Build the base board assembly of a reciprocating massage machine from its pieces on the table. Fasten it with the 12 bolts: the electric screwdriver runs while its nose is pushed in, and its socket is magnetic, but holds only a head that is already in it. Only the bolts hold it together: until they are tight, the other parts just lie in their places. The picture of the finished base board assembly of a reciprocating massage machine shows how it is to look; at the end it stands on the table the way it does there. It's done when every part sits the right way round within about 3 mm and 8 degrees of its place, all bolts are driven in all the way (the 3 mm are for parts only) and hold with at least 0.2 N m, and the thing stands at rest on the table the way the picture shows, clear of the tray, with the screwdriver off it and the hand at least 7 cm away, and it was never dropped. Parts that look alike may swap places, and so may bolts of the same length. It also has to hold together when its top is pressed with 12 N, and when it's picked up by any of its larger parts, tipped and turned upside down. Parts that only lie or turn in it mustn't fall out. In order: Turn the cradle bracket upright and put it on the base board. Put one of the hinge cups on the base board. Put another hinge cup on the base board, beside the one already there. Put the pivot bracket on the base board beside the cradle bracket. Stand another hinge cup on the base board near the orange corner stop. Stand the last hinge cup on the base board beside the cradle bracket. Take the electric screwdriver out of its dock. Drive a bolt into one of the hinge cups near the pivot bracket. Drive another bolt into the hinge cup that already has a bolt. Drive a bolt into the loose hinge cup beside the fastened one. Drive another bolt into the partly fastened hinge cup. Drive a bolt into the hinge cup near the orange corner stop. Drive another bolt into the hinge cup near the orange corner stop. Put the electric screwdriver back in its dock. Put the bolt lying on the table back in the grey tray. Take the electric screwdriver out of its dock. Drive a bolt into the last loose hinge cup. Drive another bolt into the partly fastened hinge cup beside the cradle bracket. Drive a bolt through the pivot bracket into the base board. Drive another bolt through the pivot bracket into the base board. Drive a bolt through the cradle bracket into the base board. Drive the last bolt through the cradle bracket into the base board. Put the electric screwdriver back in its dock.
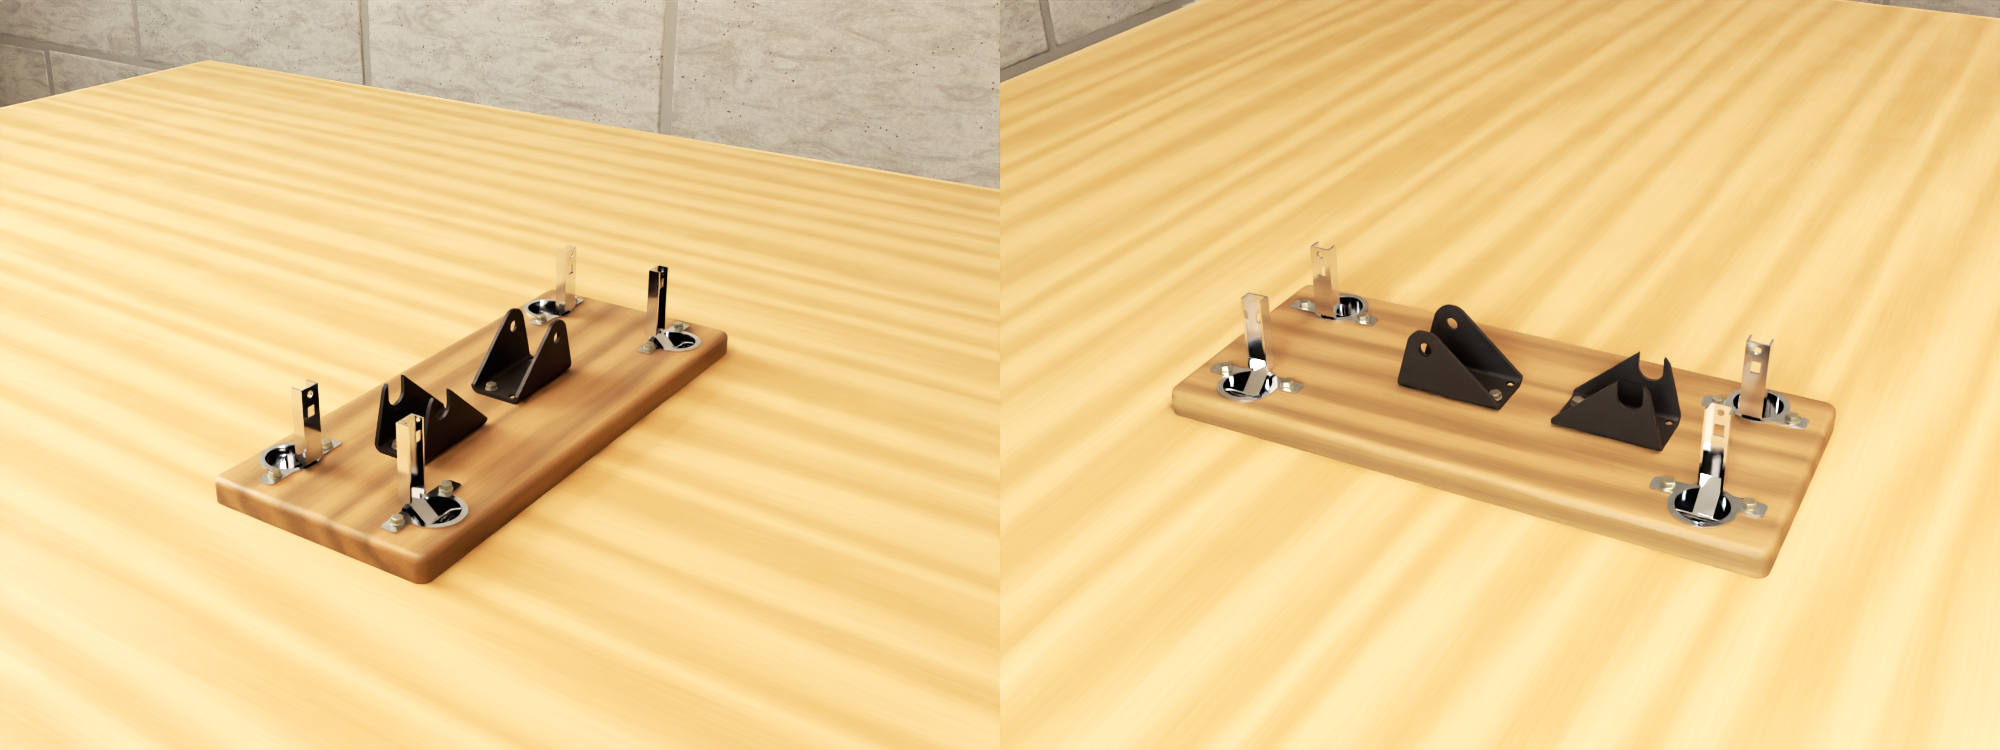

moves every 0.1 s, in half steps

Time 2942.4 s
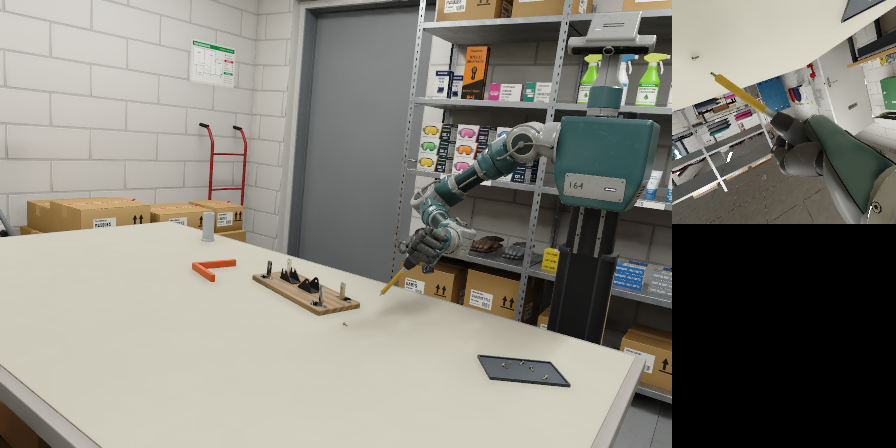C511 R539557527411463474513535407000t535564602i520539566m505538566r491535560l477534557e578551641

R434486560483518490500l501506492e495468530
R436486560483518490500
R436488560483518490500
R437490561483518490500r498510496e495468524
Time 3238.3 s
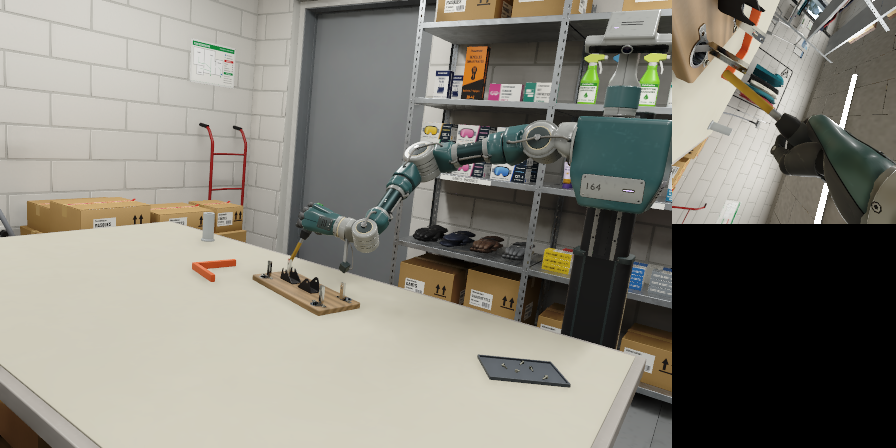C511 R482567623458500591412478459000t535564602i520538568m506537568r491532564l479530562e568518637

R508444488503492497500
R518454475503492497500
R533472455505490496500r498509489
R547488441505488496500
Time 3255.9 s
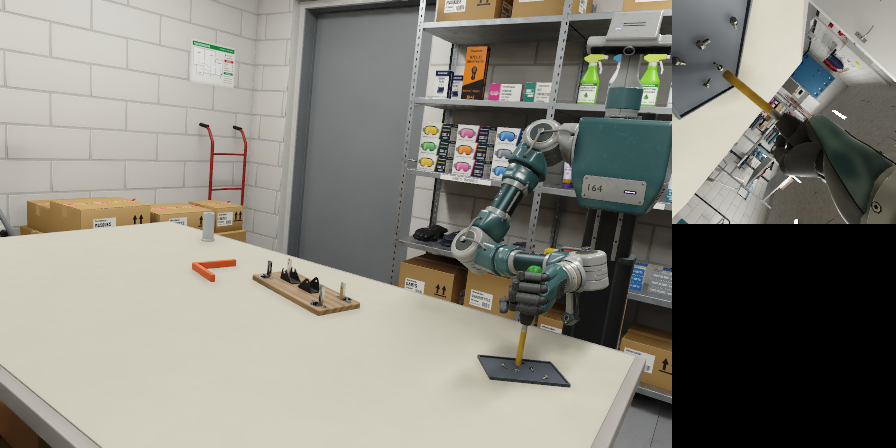C511 R581572481401508514487517402000t535564602i520538568m505537568r491532564l479531562e597570570

R503504501
R503508501497500499500
R503508501i500508489m500505487r498509489
R503508501
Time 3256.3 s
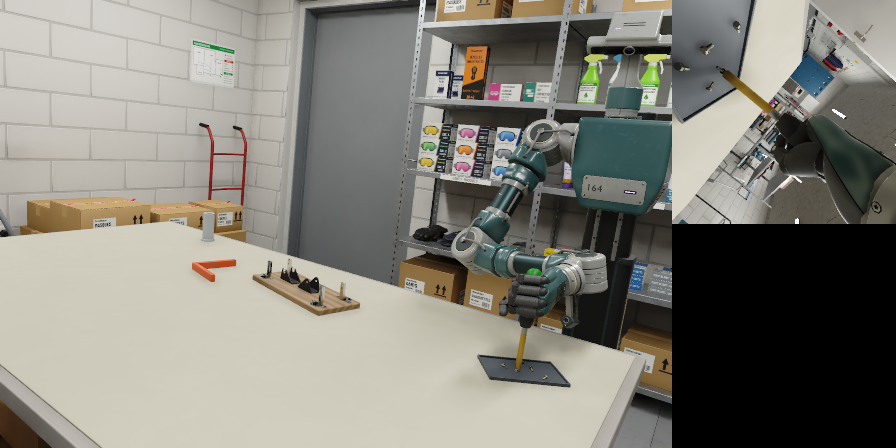C511 R581574481401508514487516402000t535564602i520538568m505537568r491532564l479531562e597571571

hold
R503502501
hold
Rr499509489
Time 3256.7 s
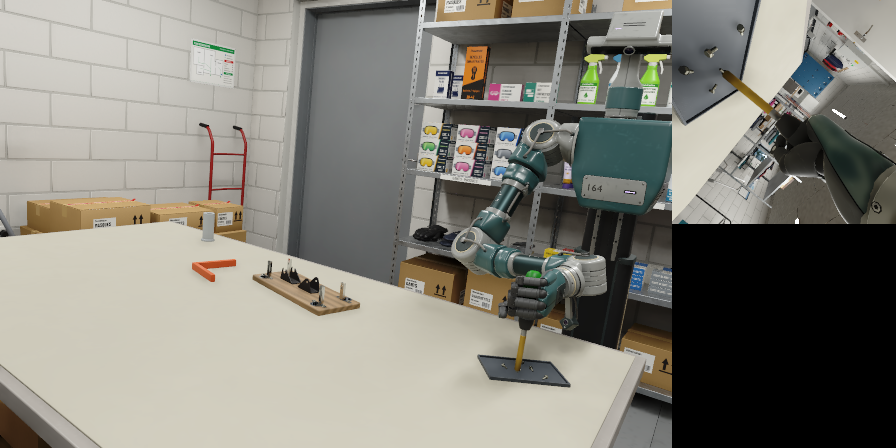C511 R581575481401508514487516402000t535564602i520538568m505537568r490532564l478531562e597571571

hold
Ri501508488
hold
Rr500509489l500509488
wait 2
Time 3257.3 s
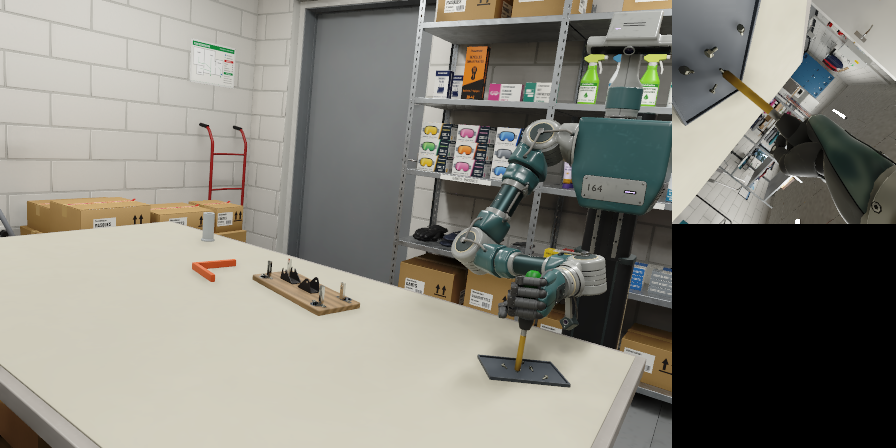C511 R581575481401508514487516402000t535564602i520538568m505537568r491532564l479531562e597571571

hold
Ri502508488
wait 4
R504500500
R510500498498498501500i501508489m501506488r499509489
R517500495498496501500
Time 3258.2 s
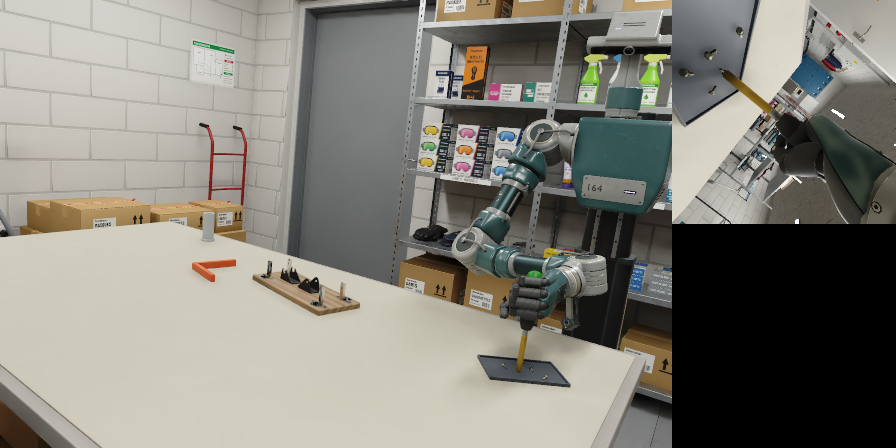C511 R582575481401508513488515402000t535564602i520538568m506537568r491532564l479531562e597571571

R524500494500494500500
R527500493500492500500
R530500494500490500500
R532500497500490500500l499509488e500498500
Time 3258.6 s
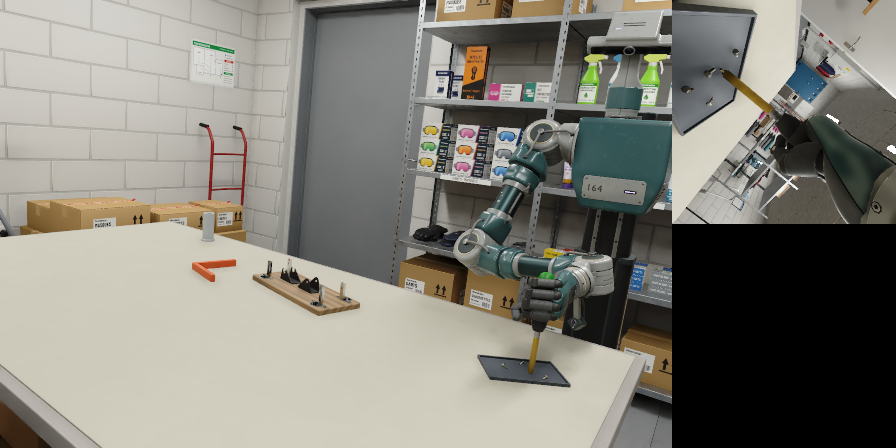C511 R588575479401509507495515401000t535564602i520538568m506537568r491532564l479531562e598572571

R531500502500492500500
R528500505501492502500
R527500508501490502500
R524500511500490500500i500508489
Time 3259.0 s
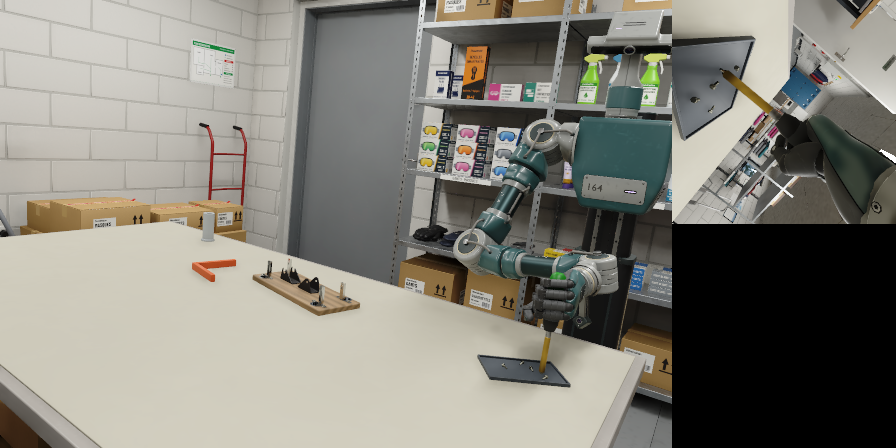C511 R593575480400508500502515401000t535564602i520538568m506537568r491532564l479531562e598572572

R523500514500490500500r498508489
R521500515500492500500
R520500517500492500500
R521498519501492502500m500505488
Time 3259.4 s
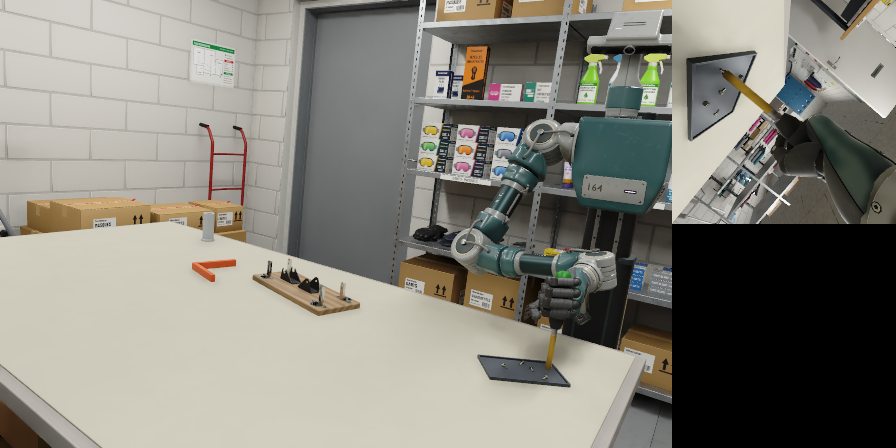C511 R598575484401509493508515401000t535564602i520538568m506537568r490532564l478531562e598572576

R518498521501492502500
R515500520500494500500r499509489
R513500516500496500500
R511498511i501508489r500509489
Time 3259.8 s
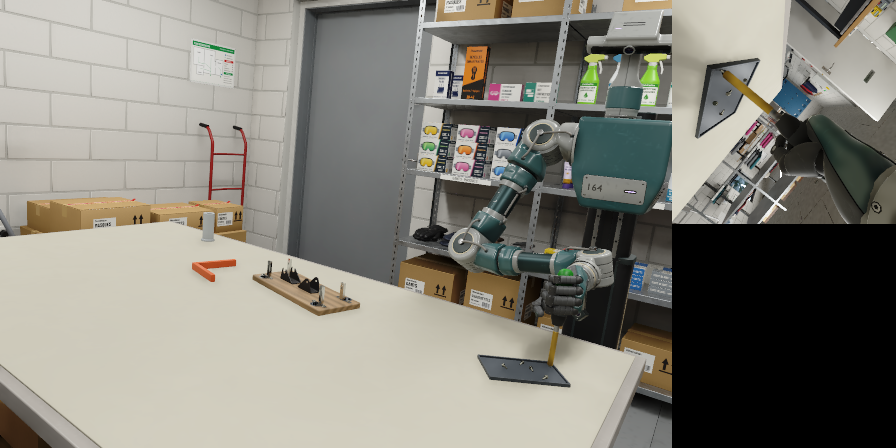C511 R600575487401508489512515402000t535564602i520538568m505537568r490532564l478531562e597573581

R510498509
R510498504
R508498503
R505496502
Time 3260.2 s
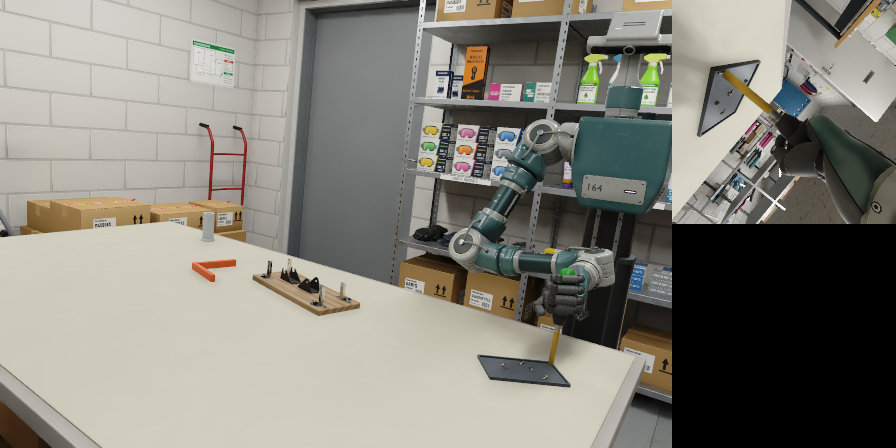C511 R601575488401508489512515402000t535564602i520538568m505537568r491532564l478531562e597573581

R504494500
R504490498502498499500
R499480494506498498500e489492489
R496478484512496493500i502508489l500509487
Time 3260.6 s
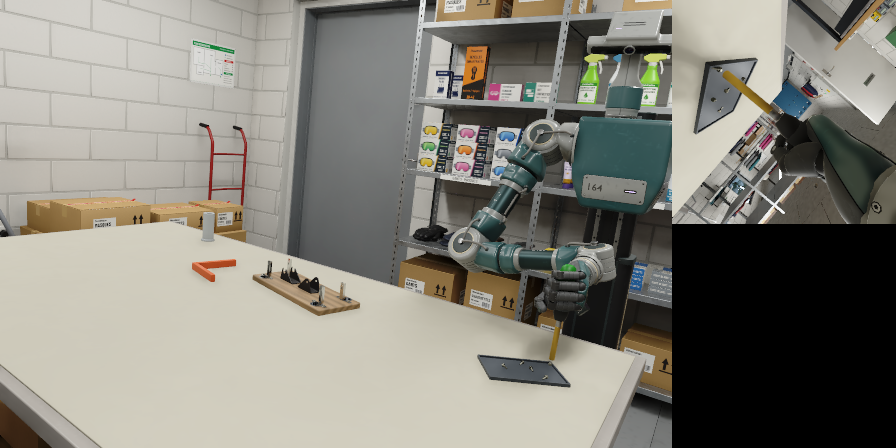C511 R601573488401509488513517402000t535564602i520538568m505537568r491532564l478531562e597572580

R492480471521492487500
R487492460530488483500
R483508451535484481500
R483522449538482477500
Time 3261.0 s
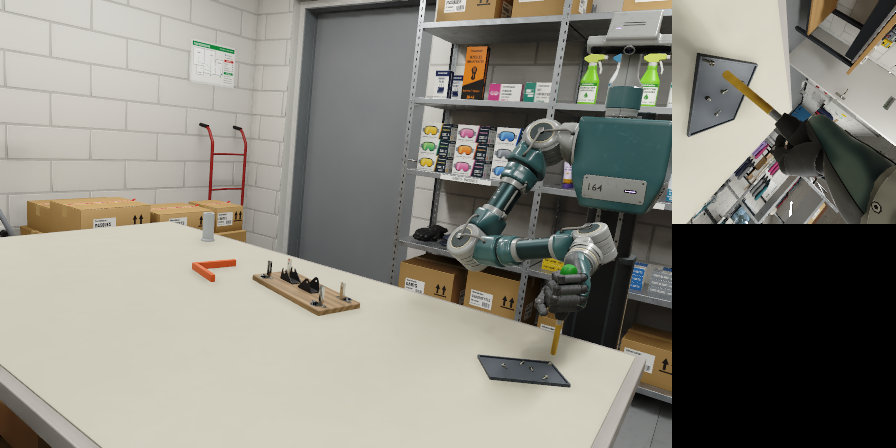C511 R598573477405525483526538411000t535564602i520538568m505537568r491532564l479531561e594569573

R483530451537482475500i501509489
R487534453537484474500
R488538455538484471500l499509488
R489542459537486469500
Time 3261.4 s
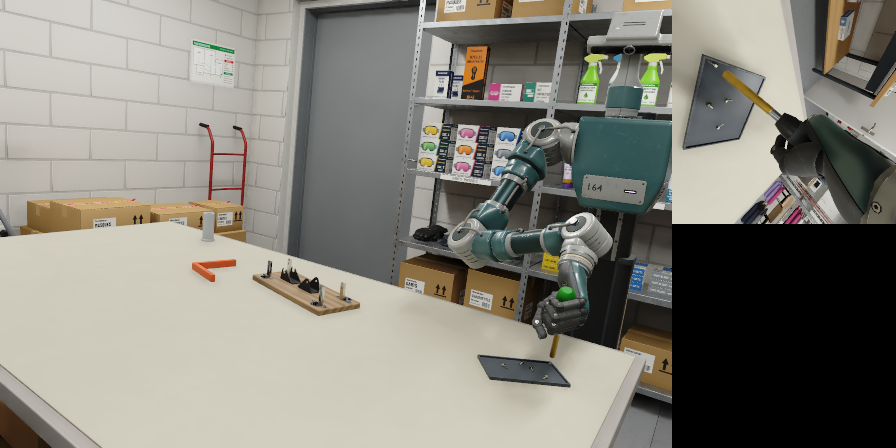C511 R594583467414548482545554429000t535564602i520538568m505537568r491532564l479531561e592565563

R491546463535486470500
R492548466535486470500r498508489
R494550470534488468500
R496550476532490469500i500509489
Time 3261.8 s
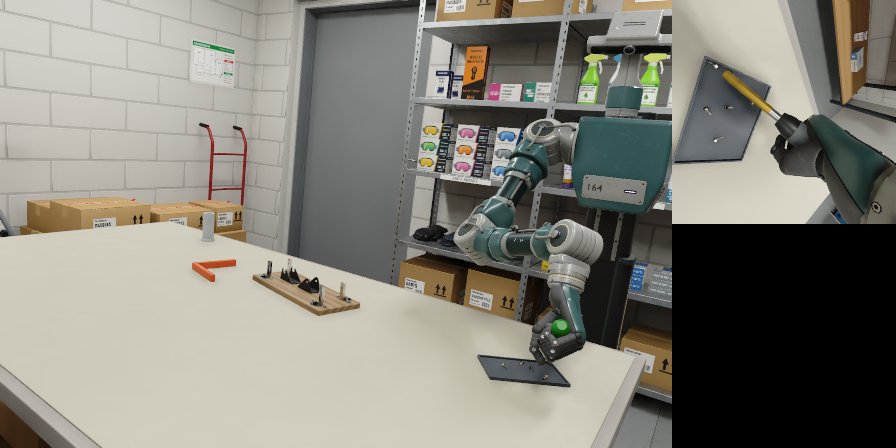C511 R593595460428569491563559449000t535564602i520538568m505537568r490532564l479530561e593560553

R499550483528492473500
R501540491519494479500
R503528497512498486500l500509489
R502514499506500493500r499509489
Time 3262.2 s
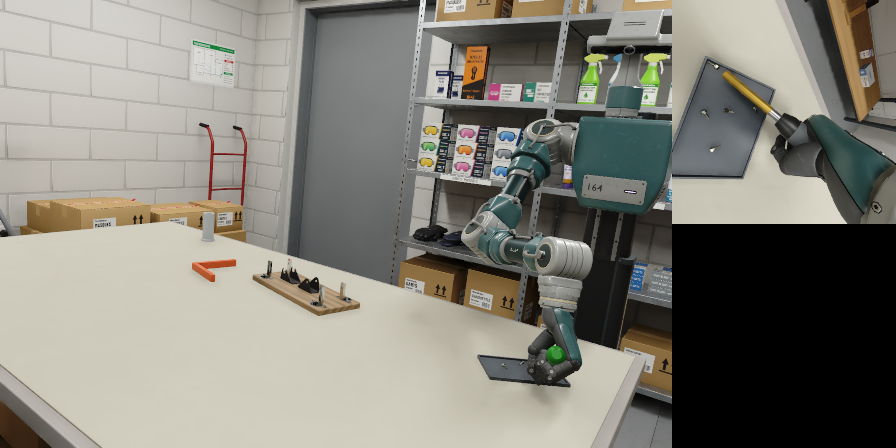C511 R593604458438578499572556459000t535564602i520538568m505537568r490532564l479531561e596557546

hold
R503498501r500509489
Ri501509490
hold
hold
hold
Ri502508489
Rm501505487
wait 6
Ri501508489
hold
Rl499509489
Ri500509489m500505488r499508489
hold
hold
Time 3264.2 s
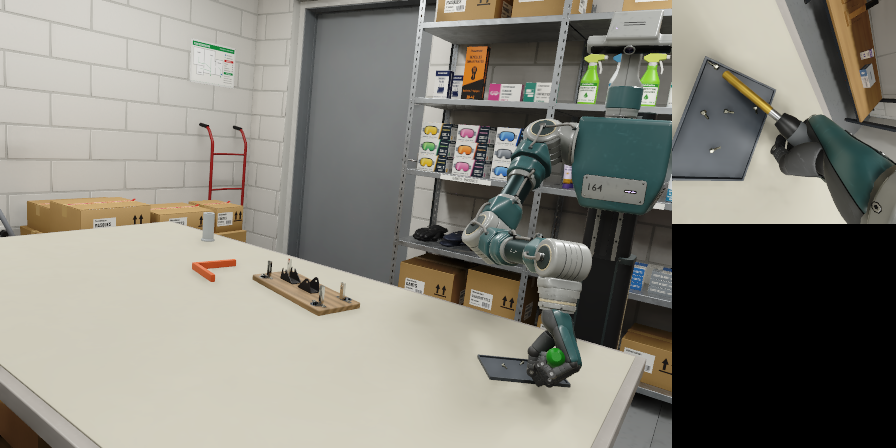C511 R593604458438579499572556459000t535564602i520538568m505537568r491532564l478531561e596557546

hold
hold
hold
hold
hold
Ri501508489
hold
hold
hold
Rl500509489
hold
hold
hold
Ri502508489
hold
hold
hold
hold
hold
Ri501508489m500505487
Rl499509489
hold
Rr499509490
Ri500509489
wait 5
Ri501508489r499508489
Rl500509488
Rm501505487
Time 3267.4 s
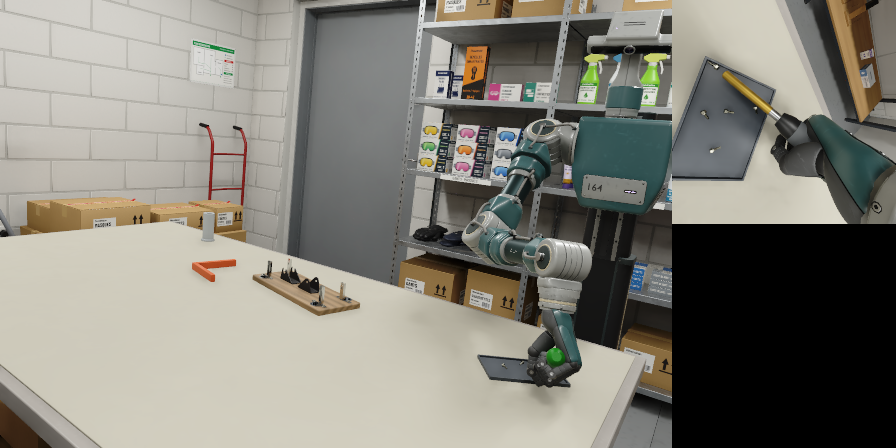C511 R593604458438579499572556459000t535564602i520538568m505537568r491532564l479531561e596557546

hold
hold
hold
hold
hold
Ri502508489
hold
hold
hold
hold
Rl499509489
Ri501508489
hold
hold
hold
hold
Ri500509489
hold
hold
Rm500505488
hold
hold
Rl500509488
hold
Ri501508489
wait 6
Ri502508489
hold
hold
Rl499509489
hold
Rr500509489
Ri501509489
hold
hold
hold
hold
hold
Ri500509489
Rr499508489
Rl500509488
hold
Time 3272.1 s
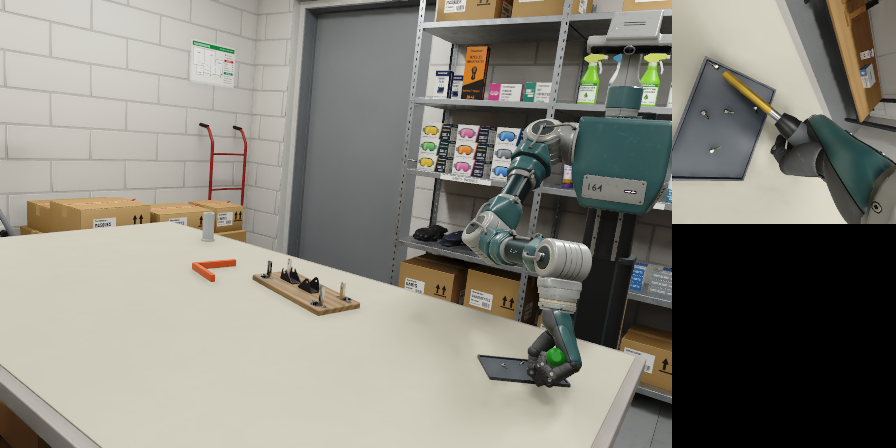C511 R593604458438579499572556459000t535564602i520538568m505537568r491532564l479531561e596557546

hold
hold
hold
hold
Ri501508489
hold
hold
Rl499509489
hold
Rm501505487
hold
Ri502508489
Rr499508489
hold
hold
hold
hold
Ri501509490
hold
hold
Ri500509489l500509488
hold
hold
Rm500505488
hold
hold
hold
hold
Ri501508489l499509489
Rr499509490
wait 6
Ri502508489
hold
hold
hold
Rl500509488
Rr499508489
Ri501509489
hold
hold
hold
hold
Ri500509490
hold
hold
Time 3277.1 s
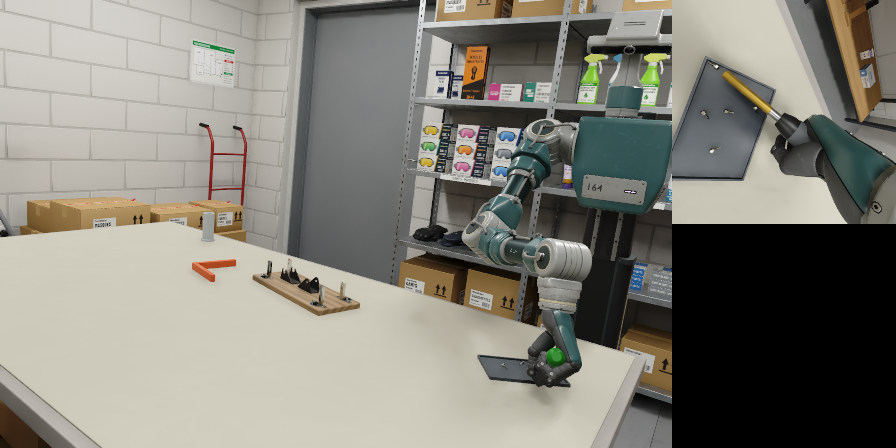C511 R593604458438579499572556459000t535564602i520538568m505537568r491532564l479531561e596557546

Rl499509489
R504500500499498498500
R507504501497496493500
R509508501496494484500
R511508500495492483500i501508489
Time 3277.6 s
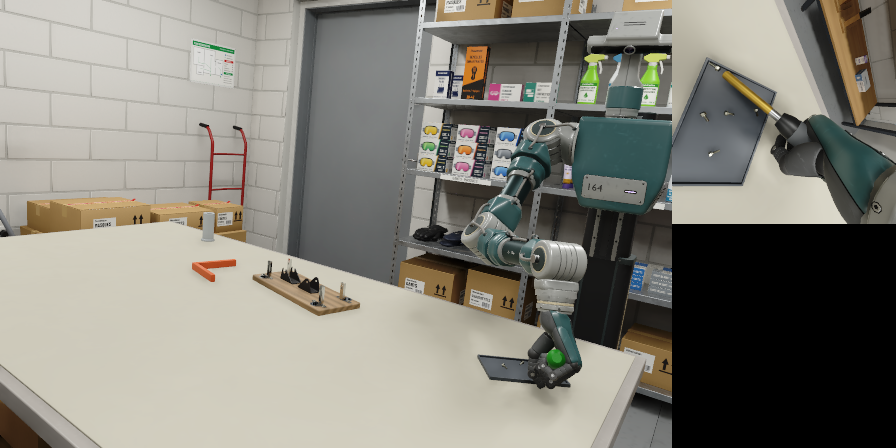C511 R594605458443582496576551460000t535564602i520538568m505537568r491532564l478531561e596558547

R511508500494492485500
R510504504
R508500508
R505500507
